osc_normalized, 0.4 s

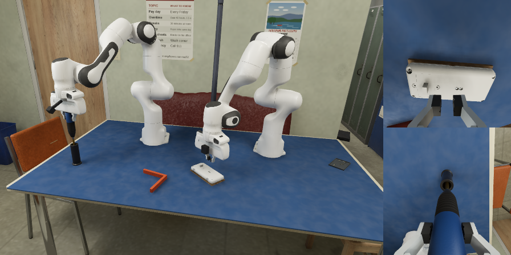R 425 -667 258, 0 0 -100, -25 -97 0, 37. L 373 36 85, 0 0 -100, 62 79 0, 15. Camera 1489 128 681, -92 -16 -36, -18 98 2

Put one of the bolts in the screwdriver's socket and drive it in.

[0.003, 0.021, 0.356, 0.000, -0.001, 0.014, 0.33, 0.131, 0.536, 0.030, 0.000, -0.001, 0.260, 0.25]
